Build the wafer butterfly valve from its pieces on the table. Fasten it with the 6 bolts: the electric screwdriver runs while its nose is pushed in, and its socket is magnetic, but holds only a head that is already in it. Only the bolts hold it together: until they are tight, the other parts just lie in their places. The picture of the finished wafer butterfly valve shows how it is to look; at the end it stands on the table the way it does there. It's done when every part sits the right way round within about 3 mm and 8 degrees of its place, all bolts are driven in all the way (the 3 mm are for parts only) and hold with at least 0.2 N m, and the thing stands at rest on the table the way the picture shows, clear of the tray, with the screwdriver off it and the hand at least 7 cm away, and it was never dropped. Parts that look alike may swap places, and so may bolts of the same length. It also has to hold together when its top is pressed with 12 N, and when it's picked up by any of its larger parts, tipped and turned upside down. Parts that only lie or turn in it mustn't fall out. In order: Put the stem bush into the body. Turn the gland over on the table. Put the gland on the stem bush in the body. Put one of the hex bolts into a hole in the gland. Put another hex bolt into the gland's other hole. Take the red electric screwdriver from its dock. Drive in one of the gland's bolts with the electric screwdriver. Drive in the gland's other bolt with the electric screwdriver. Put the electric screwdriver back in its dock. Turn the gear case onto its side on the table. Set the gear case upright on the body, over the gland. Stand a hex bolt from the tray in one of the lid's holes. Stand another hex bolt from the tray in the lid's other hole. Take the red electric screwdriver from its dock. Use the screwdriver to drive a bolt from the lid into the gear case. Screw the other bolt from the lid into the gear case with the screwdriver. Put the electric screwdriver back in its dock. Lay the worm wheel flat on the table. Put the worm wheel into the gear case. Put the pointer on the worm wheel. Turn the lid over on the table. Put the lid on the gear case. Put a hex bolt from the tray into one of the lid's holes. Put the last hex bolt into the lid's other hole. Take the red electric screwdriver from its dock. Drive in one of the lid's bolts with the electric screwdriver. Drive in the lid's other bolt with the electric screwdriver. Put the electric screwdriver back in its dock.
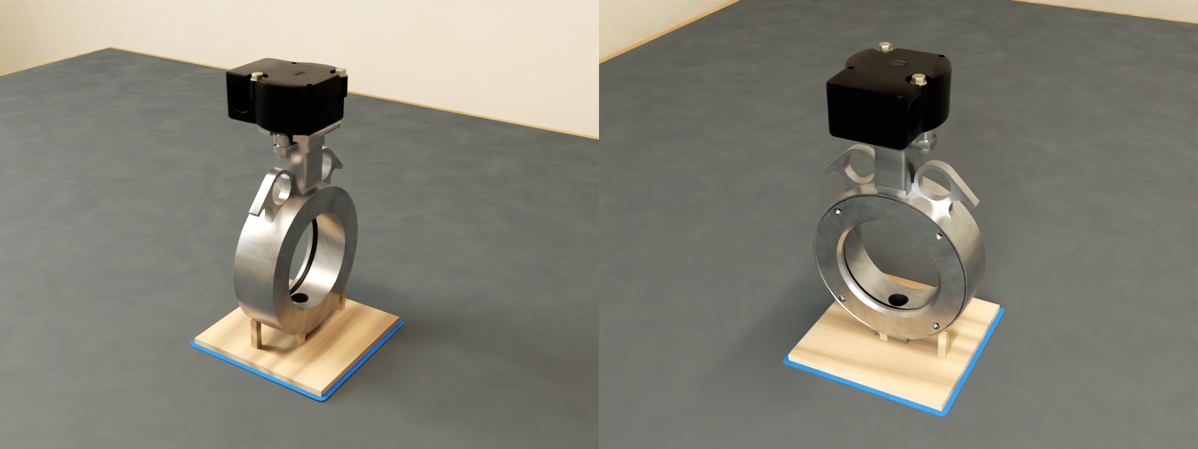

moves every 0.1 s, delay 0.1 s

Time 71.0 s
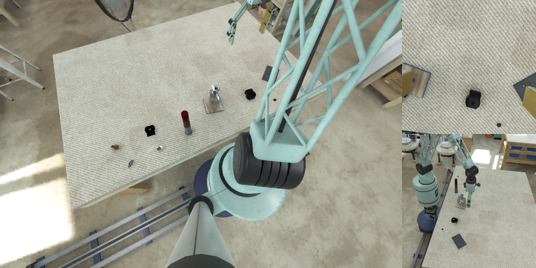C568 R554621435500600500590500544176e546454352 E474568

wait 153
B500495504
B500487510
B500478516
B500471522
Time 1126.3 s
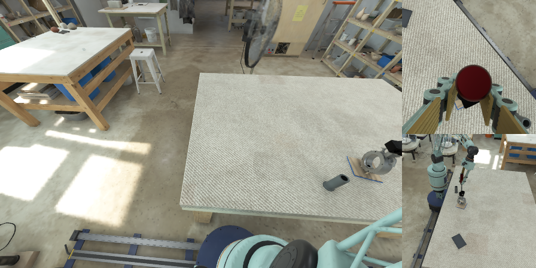C550 R713576336523593471424498435034e610457286 E512550

R507505504
R502505502
hold
hold
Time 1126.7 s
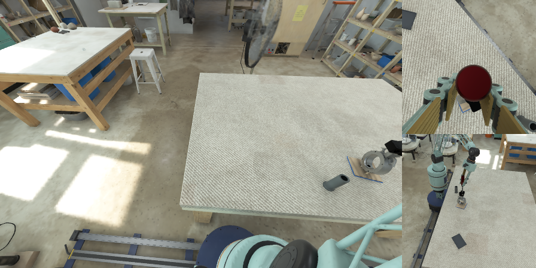C550 R717578338524592470424499435034e613460289 E512550

hold
hold
hold
hold
hold
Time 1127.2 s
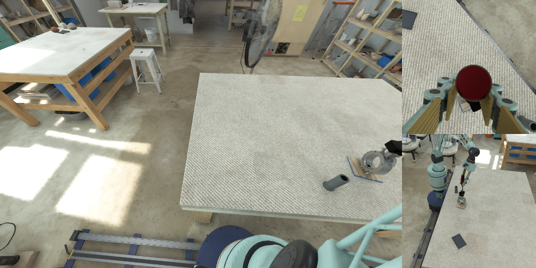C550 R717578338525592471424499435034e613459289 E512550

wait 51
R500500500
R500504501
R500509501
R499510501
R499508501
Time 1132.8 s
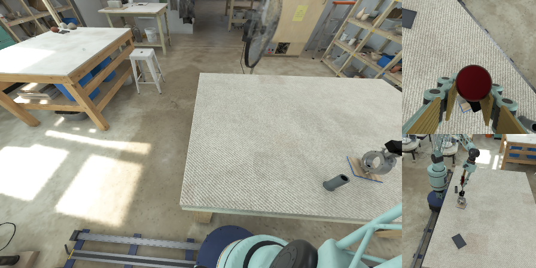C550 R717581338525592470424499435034e613460289 E512550

R499505500
R500504500
R500503500
R500502500
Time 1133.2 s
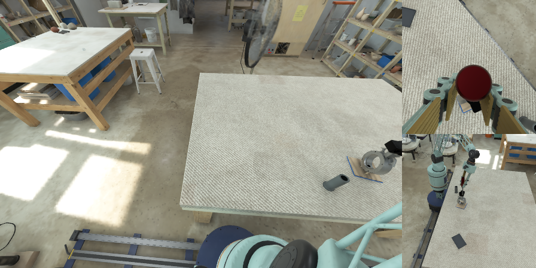C550 R717583339525592471424500434034e614461290 E512550

R500501500
R500501500
R500501500
R499501499
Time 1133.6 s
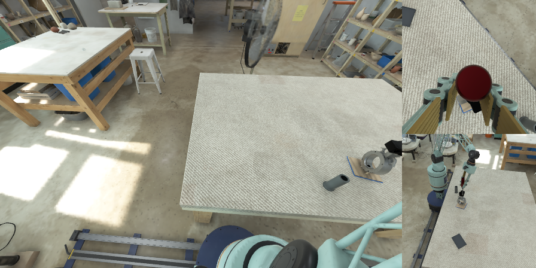C550 R717584339525592471424499435034e614461290 E512550

hold
R500500500
hold
hold
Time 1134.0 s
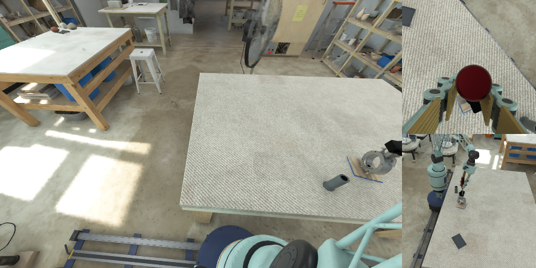C550 R717585338525592471424500434034e615461290 E512550

hold
hold
R499499500
hold
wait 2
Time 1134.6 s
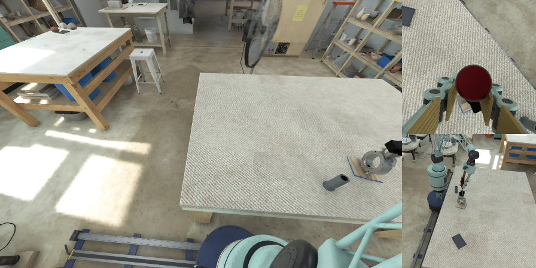C550 R717585338525592471424500434034e614461290 E512550

hold
hold
hold
hold
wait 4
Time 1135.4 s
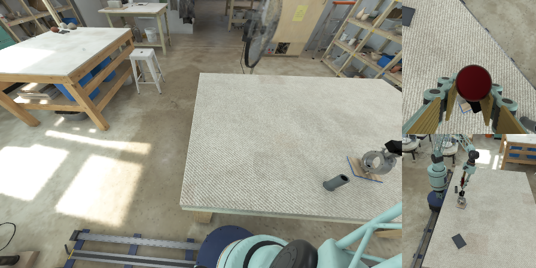C550 R717585338525592471424499435034e614461290 E512550

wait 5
R500498500
hold
R500499501
R500500501
R500500500
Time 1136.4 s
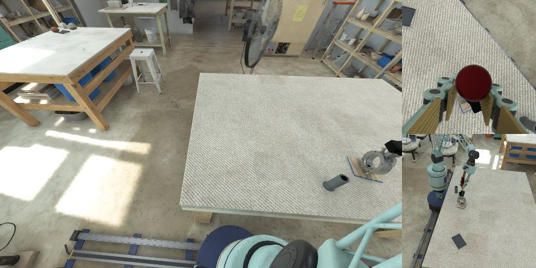C550 R717585339525592471424500434034e615461290 E512550

R499500499
R499500500
R500500500
R501500500500500500500
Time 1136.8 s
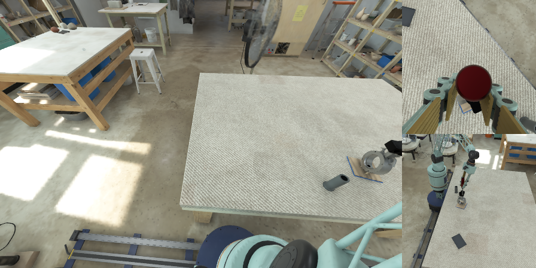C550 R717585338525592471424500435034e614461290 E512550

hold
hold
hold
hold
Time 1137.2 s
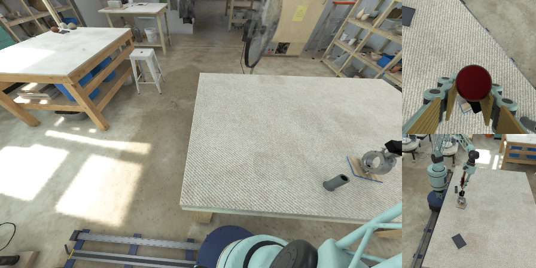C550 R717585338525592471424500435034e615461290 E512550

hold
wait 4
R500502500
R500503500
R500504500
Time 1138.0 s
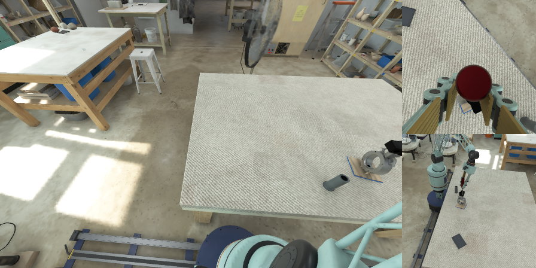C550 R717585338525592471424500435034e615461290 E512550

R501504500
hold
R500503500
R500503501
